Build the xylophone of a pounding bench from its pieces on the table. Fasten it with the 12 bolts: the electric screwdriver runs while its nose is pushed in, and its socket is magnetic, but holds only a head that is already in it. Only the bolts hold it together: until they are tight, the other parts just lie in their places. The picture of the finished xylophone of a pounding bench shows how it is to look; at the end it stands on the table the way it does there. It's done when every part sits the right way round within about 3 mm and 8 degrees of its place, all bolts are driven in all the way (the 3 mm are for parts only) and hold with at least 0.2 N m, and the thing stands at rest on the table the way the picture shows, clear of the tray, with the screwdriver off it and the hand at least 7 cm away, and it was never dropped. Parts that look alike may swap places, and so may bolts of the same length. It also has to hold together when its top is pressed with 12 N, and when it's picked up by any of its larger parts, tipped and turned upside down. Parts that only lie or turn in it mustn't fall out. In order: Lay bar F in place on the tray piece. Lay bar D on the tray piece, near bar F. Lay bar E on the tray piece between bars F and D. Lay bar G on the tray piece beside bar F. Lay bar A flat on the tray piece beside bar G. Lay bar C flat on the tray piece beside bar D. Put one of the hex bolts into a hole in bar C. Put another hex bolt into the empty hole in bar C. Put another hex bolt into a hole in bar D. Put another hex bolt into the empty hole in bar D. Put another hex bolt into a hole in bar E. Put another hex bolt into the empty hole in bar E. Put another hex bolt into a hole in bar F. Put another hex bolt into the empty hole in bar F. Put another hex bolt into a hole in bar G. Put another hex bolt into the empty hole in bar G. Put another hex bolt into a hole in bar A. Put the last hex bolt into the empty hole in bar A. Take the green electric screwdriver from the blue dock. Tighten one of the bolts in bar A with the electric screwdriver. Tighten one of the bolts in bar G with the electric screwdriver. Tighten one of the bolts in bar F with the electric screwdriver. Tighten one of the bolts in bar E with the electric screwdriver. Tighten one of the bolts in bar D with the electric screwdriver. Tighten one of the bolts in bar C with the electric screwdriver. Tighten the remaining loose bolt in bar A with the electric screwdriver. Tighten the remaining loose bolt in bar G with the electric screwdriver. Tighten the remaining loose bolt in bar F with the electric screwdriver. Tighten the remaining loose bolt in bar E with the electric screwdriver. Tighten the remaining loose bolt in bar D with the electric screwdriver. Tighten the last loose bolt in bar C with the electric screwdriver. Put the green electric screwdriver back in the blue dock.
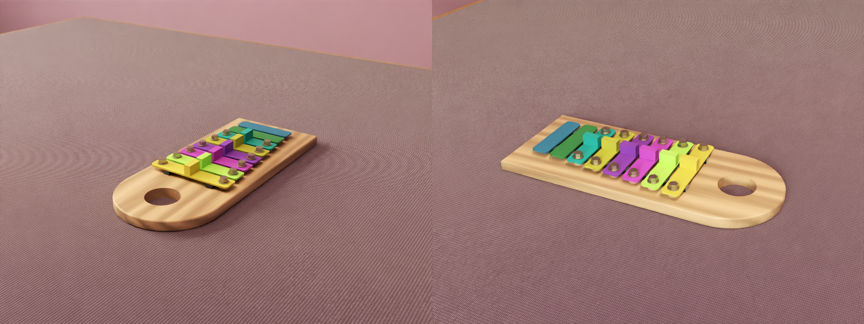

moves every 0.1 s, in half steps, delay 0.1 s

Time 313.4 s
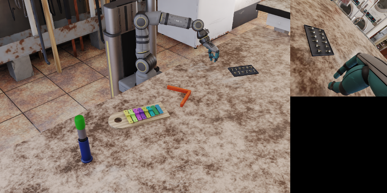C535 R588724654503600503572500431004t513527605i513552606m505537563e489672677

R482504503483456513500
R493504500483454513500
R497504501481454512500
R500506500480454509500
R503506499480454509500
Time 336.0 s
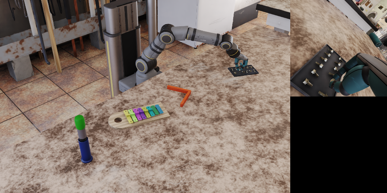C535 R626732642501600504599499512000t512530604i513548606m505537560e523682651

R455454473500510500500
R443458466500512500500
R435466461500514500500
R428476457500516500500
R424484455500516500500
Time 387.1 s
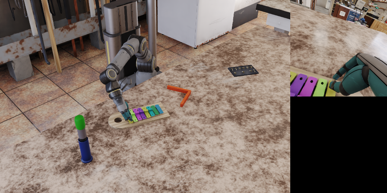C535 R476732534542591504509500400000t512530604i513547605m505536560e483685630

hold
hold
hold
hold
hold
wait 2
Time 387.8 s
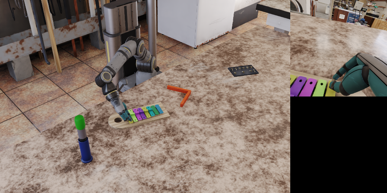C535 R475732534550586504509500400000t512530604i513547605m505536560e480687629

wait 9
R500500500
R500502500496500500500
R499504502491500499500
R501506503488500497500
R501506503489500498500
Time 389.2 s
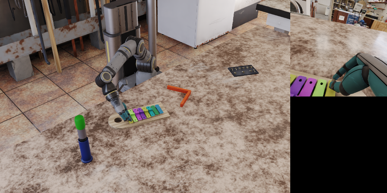C535 R475733534551586501509496400000t512530604i513547605m505536560e480687630

R502504501492500498500
R500502500
hold
Ri500499500
Rt500501500
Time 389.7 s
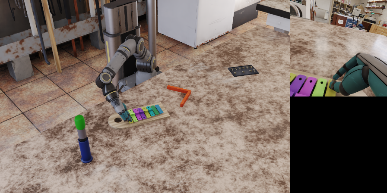C535 R475733534552585498509492401000t512530604i513548605m505536560e479686631

Rt500499500i500501500
Rt500498500i500501500
Rt500498500i500502500
Rt500498500
Rt500499500i499503500m500500501
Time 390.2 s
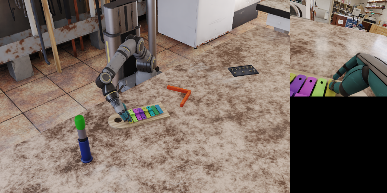C535 R475733534552585498509492401002t512528604i513549605m505536560e479686631

hold
Rt501500500i500502500m500500502
Ri500501500
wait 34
R501494498
R503488499
R507476504500498500500
R516466512500494500500
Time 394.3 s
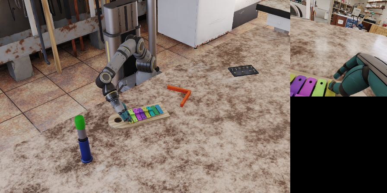C535 R475732534552585498509492401004t513527604i513551605m505536562e480686631

R535460523500488500500
R554460535503482499500
R577466551503474499500
R594474561504468498500
R605484570504464498500
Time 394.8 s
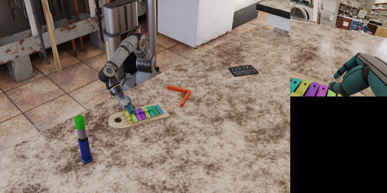C535 R485725541552585504520493402004t513527604i513551605m505536562e483681637

R612492574504462498500
R613496577504460498500
R613498577504460498500
R613498577504460498500
R614498575504462498500
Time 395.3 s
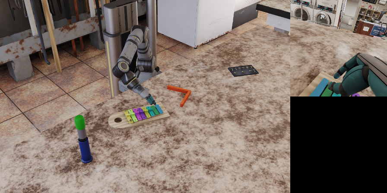C535 R507724557550584520545494411004t513527604i513551605m505536562e488676645

R614498575504462498500
R614500575504462498500
R614500575503460499500
R614502575503460499500
R614500575504460500500
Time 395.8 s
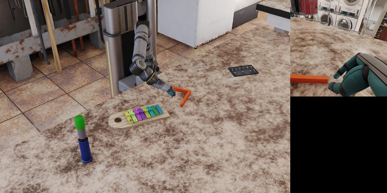C535 R528723571545583533565495424004t513527604i513551605m505536562e492674650

R615500576505462499500
R615498576505462499500
R614500578504462500500
R614500578504462500500
R613500579503462499500
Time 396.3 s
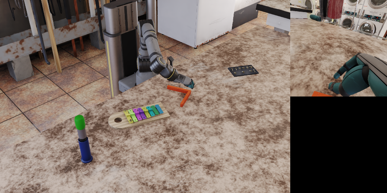C535 R551724587534582546583497444004t513527604i513551605m505536562e496673653

R614500578503462499500
R615500576503462499500
R615500576504462500500
R617498577504462500500
R617498577504462500500
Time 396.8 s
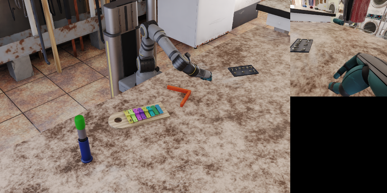C535 R574724603520581555595498469004t513527604i513551605m505536562e501675650

R617498577504462500500
R614502578504462500500
R613506577503464499500
R604510572503466499500
R590512563503470499500
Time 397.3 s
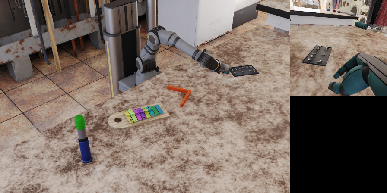C535 R599724620501579561600500498004t513527604i513551605m505536562e515683639

R569512548502478501500
R548510533502484501500
R528506519
hold
hold
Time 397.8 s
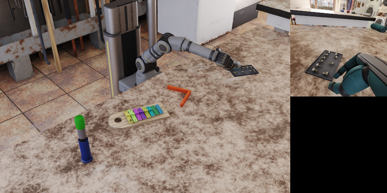C535 R611726629492579561599501512004t513527604i513551605m505536562e523689636

hold
hold
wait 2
B500506500
B500520501
B500535503
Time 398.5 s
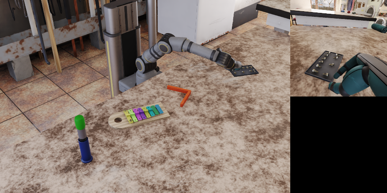C535 R612726629492579561599500512004t513527604i513551605m505536562e524689637

B500545503
B500545503
B500537503
B500522502
hold
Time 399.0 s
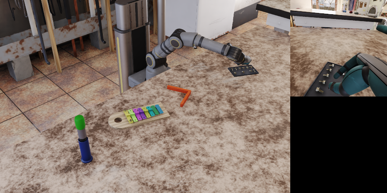C535 R629726645491579561599501513004t513527604i513551605m505536562e540689651

hold
hold
hold
hold
hold
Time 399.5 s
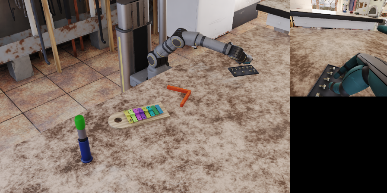C535 R630726646491579561599501513004t513527604i513551605m505536562e541689652

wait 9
R498500499
R499502497
R499506495
R498510492500502500500
R496512491
R497512493
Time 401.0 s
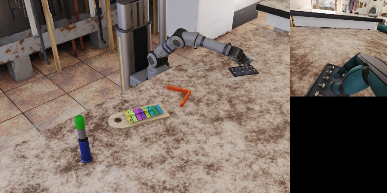C535 R629728645492579561599501513004t513527604i513551605m505536562e541689652

R497508493501502498500
hold
hold
R498500499
hold
hold
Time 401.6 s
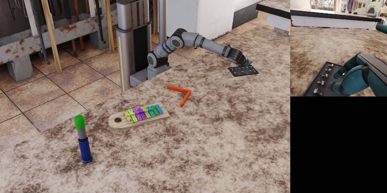C535 R629729644493578562599500512004t513527604i513551605m505536562e541689651

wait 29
R500500500503500499500
R501506505510500499500
R500514512520500498500
R503526518531498495500
R503532523540498496500
R504536524544498493500
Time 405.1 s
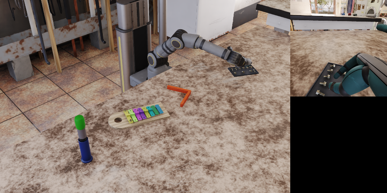C535 R629731646493573568599498512004t513527604i513551605m505536562e541690650

R503536523538498495500
R504534516528498496500
R501528510
R500520504
R499512502
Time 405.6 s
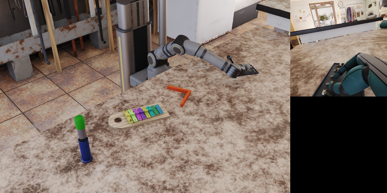C535 R630738651494555584599492512004t513527604i513551605m505536562e542696644

hold
hold
hold
hold
Rt499500500
hold
Rt498499501
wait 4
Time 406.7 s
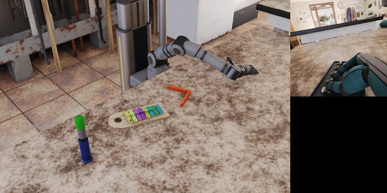C535 R630739651494554584599492512004t513527604i513551605m505536562e542696644

Rt497499500
hold
Rt497498499
hold
hold
hold
Rt497499500
hold
Rt496499501
hold
hold
hold
Rt496498500
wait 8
Rt495498500
hold
R501500498499500509500
R501498498499500518500
hold
R501500498498502511500
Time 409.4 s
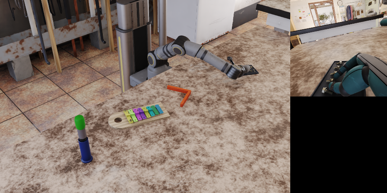C535 R630739651492554584599496512004t512527605i513551605m505536562e543697644

R500500504
R499500509
Rt498498500
R501500505501498498500
R507500504501488498500t499498500
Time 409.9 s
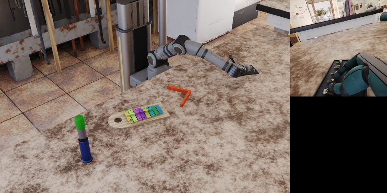C535 R630739651490555583599500512005t511527605i513551605m505536562e543696645

R509498505500480500500
R507498504500482500500
R503498502t500501499
R498500499
Rt502502500
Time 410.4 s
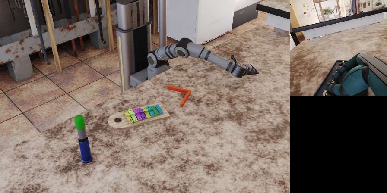C535 R631738652483555582598500521006t511525604i513551605m505536562e547700645

hold
R498500499
hold
hold
hold
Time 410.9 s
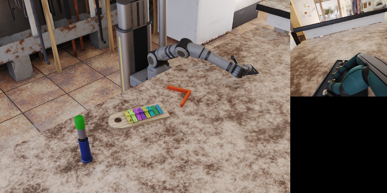C535 R631739652482554582598500521004t512527604i513551605m505536562e547700644

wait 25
R498500499502500497500
R498502499503500488500
R498502499504500486500
hold
hold
hold
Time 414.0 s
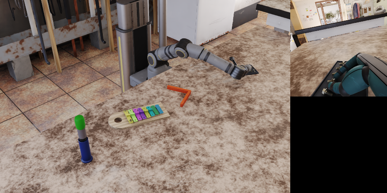C535 R631739652486554583598494521004t514527604i513551605m505536562e546700643

hold
Rt498503500i500496500
Rt499505500i501495500
Ri501494500
Ri500496500
Rt498501499i500498499m500500499
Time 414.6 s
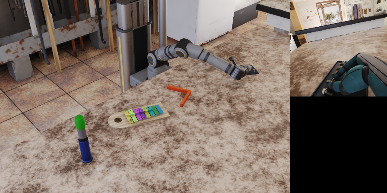C535 R631739652486554583598493521000t514529605i514548606m505536562e546700643

hold
hold
Rm500500499
hold
Rm500500499
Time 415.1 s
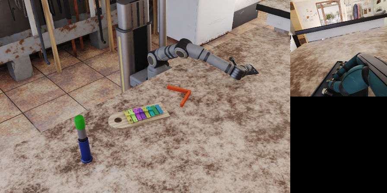C535 R631739652486554583598493521001t514529604i513548605m505537561e546700643

hold
hold
Rt499502500
hold
hold
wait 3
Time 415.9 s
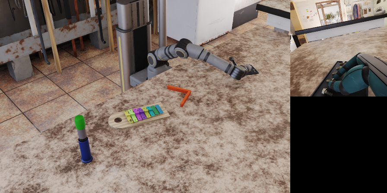C535 R631739652486554583598493521000t514529605i513548605m505537560e546700643

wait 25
R500498500
R500496500
R500490500498498499500
R499486502494500499500t499502499
R499480502488500500500
R497474501481502500500
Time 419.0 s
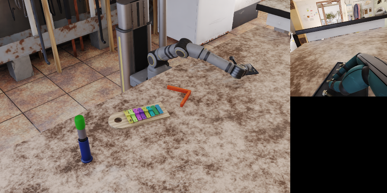C535 R631738652486556582597494521000t513529605i513548605m505537560e546700644

R494468499474502501500
R489462496468504502500
R480460490468506502500
R470456484471508501500
R457456474477512500500
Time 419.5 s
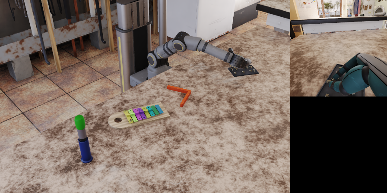C535 R628731651487571569598499519000t513529604i513548605m505537560e542691650

R445458467482516499500
R435464461487520499500
R428472457491522499500
R423480454491522499500
R421488453491522499500
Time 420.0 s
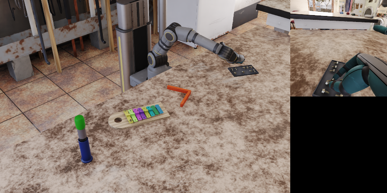C535 R616724643497578563600499505000t513529604i513548605m505537560e530680657

R419494452490524501500
R418498451492524502500
R418498451492524502500
R416498450492524502500
R416498450492524502500
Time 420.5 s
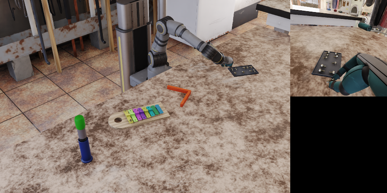C535 R600724633507582557599500488000t513529604i513548605m505537560e521675666

R416498450492524502500
R418498451492524502500
R419498452492524502500
R419500452491524504500
R420500450491524504500
